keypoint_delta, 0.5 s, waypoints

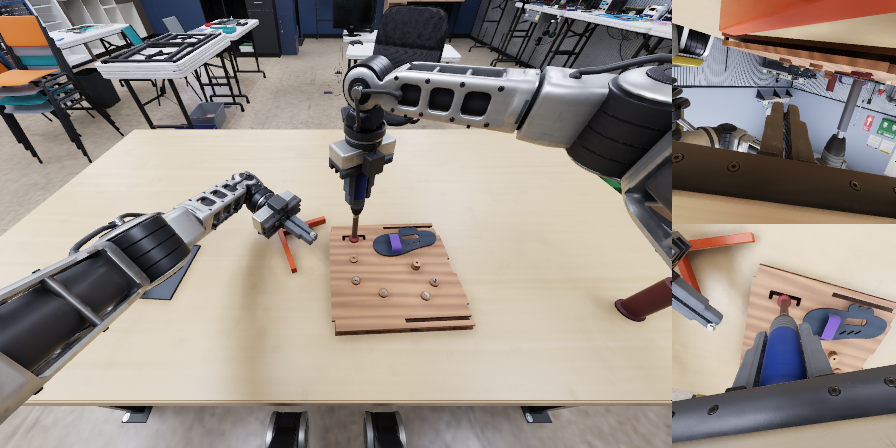R 46 322 385, -1 100 2, 86 0 50, 32. L -57 408 342, 80 21 -56, 58 -2 82, 4. Base. Head 0 47. Camera 1248, 0 73 68, 100 0 0

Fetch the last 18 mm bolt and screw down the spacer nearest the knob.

R500506500509500505491500495 L515502493499496496505495503 B500500500
